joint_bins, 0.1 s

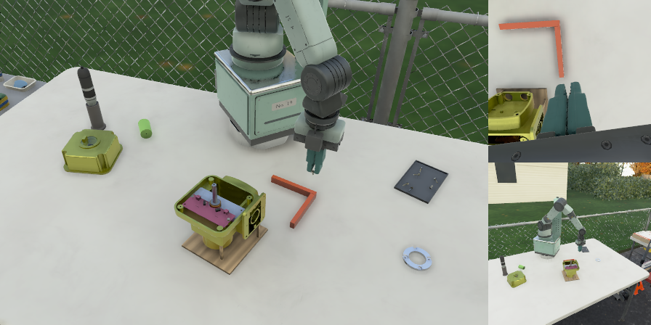R joints -57 37 30 114 -28 37 65, 67 400 187, -2 -2 -100, -65 76 0, 6. Camera 514 995 810, -32 -69 -65, -91 42 0

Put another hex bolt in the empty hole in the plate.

134 129 130 127 124 129 113 1
